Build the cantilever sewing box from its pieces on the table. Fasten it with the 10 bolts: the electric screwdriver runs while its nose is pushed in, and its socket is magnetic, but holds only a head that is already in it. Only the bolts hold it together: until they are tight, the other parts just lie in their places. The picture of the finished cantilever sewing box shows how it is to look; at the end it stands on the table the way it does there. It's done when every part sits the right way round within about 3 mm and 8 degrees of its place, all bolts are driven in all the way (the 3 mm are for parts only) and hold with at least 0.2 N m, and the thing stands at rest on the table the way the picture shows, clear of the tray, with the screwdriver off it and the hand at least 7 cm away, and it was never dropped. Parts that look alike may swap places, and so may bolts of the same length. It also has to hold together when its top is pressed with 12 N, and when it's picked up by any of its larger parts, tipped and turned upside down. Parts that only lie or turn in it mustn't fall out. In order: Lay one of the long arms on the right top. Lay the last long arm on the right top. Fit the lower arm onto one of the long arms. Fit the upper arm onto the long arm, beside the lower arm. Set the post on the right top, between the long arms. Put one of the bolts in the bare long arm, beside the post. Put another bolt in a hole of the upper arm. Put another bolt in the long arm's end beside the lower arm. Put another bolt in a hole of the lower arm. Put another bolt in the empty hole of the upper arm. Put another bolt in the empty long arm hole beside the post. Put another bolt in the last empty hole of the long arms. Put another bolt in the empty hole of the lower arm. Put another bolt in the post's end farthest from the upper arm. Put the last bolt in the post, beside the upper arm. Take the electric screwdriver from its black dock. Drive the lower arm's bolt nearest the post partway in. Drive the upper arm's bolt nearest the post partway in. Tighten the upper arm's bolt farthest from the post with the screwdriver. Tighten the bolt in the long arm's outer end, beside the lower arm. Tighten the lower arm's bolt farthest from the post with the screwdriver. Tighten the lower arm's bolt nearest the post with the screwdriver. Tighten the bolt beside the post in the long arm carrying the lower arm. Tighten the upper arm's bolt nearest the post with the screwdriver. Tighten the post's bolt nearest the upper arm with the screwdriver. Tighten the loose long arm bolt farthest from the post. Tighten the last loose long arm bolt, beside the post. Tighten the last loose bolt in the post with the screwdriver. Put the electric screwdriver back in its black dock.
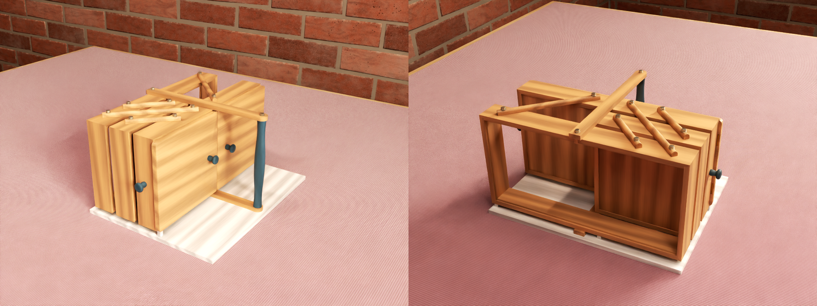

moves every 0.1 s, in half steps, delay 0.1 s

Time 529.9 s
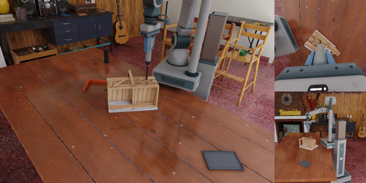C531 R518582485500600500441500419035e577507548

R502502499500450500500
R504508500500408500500e493498505
R503514501500386500500
R500516500500382500500
R498512501500382500500
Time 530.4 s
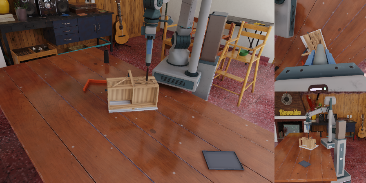C531 R518585485499600500511500401035e575506549

R498508501500382500500
R503504501500382500500e491500505
R502504499500392500500
R502502499500432500500
R498500501500484500500
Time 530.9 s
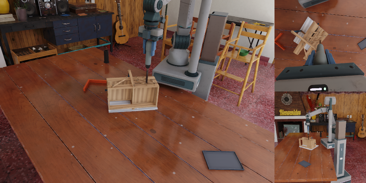C531 R518587484499600500585500447035e572506551

R499500503500546500500
R501500502500592500500
R502498499500614500500e513502489
R500498500500618500500
R499498498500618500500
